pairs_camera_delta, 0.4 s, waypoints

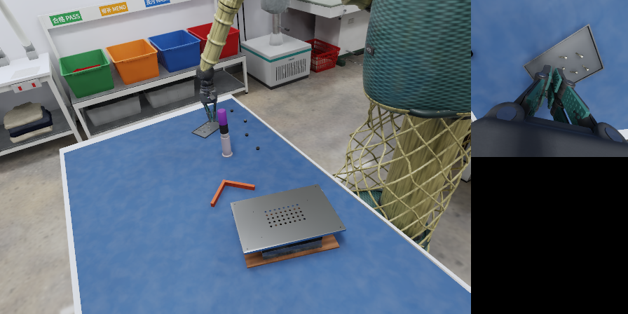R -119 -203 1544, 9 83 55, -99 11 1, 6. Base. Camera 831, -9 -78 -61

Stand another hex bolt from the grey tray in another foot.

position x=+19 y=-33 z=-74 rotation rx=-14.0 ry=+0.9 rz=-5.6 grip=-6 | base forward=+0 left=+0 turn_left=+0.0
